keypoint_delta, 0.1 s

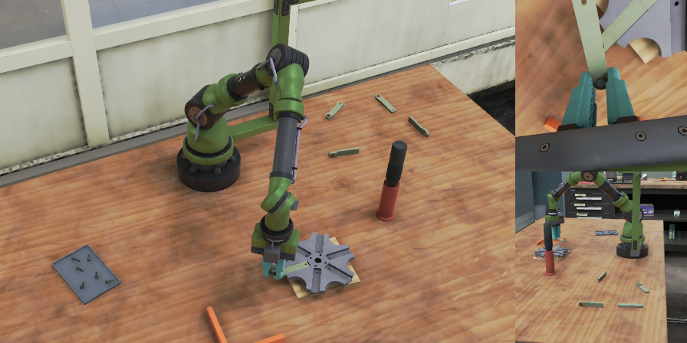R 66 1219 1001, 0 100 2, 97 1 -22, 17. Camera 1290, 2 68 74, 100 -3 0

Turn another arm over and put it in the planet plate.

R543502478510500497493499503
